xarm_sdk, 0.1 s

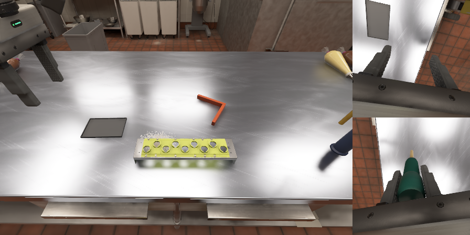R 408 -450 307, 3 2 -100, 96 29 4, 34. L 375 254 283, 0 0 -100, -100 1 0, 70. Base. Head 0 45. Camera 122 0 452, 71 0 -71, 0 -100 0
right.set_servo_cartesian([407.8, -449.9, 307.0, 177.8, -0.5, 106.7])
right.set_gripper_position(266)
left.set_servo_cartesian([374.7, 253.7, 282.7, 179.9, 0.2, -90.3])
left.set_gripper_position(540)
base.move(0.0, 0.0, 0.0)
head.move(0.1, 44.9)

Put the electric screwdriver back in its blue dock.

right.set_servo_cartesian([411.5, -474.1, 312.9, 178.0, -1.0, 87.8])
right.set_gripper_position(190)
left.set_servo_cartesian([374.6, 253.7, 282.2, 180.0, 0.2, -90.3])
